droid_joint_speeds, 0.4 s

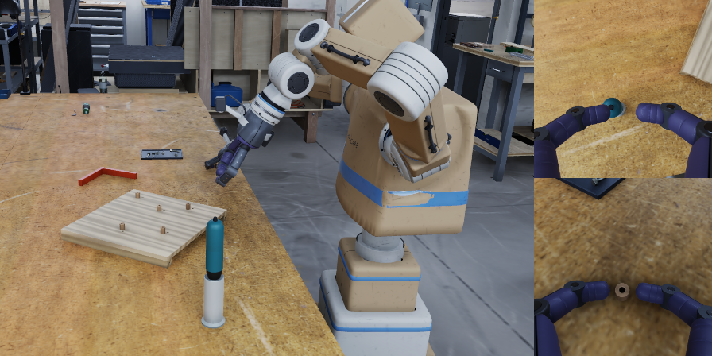R joints 91 65 -118 102 -55 -57 -97, 446 -574 765, 49 -59 -64, -77 -64 0, 23, tips 0 -20 130, 0 19 130. L joints 155 49 -117 122 -77 14 -110, 428 321 1057, 53 0 -85, 0 -100 0, 23, tips 0 20 130, 0 -19 131. Torso joints 395. Base. Camera 419 1316 1440, -8 -93 -35, -100 6 5

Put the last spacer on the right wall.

[0.00, 0.00, 0.00, -0.01, 0.02, 0.00, -0.01, 0.85, 0.000, 0.006, 0.000, 0.000, -0.006, -0.001, 0.00, 0.00, 0.00, 0.00, 0.00, 0.00, 0.00, 0.82, 0.000, 0.000, 0.000, 0.000, 0.000, 0.000, 0.000, 0.000, 0.000, 0.000]
